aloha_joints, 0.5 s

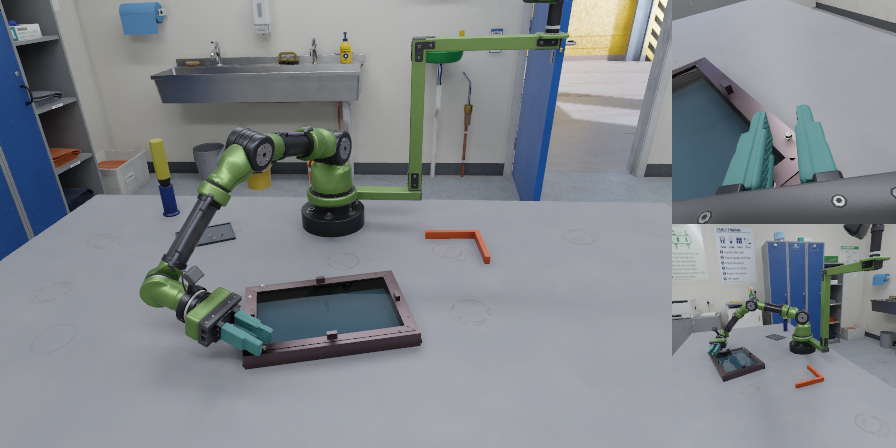R joints 21 69 -12 67 45 113 5, 540 -47 48, 30 92 -24, 95 -31 0, 23. Camera 1145 189 581, -88 -14 -45, -14 99 -4
[0.366, 1.211, -0.205, 1.164, 0.794, 1.977, 0.089, 0.24]

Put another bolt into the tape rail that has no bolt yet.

[0.370, 1.131, -0.221, 1.232, 0.761, 1.985, 0.102, 0.24]
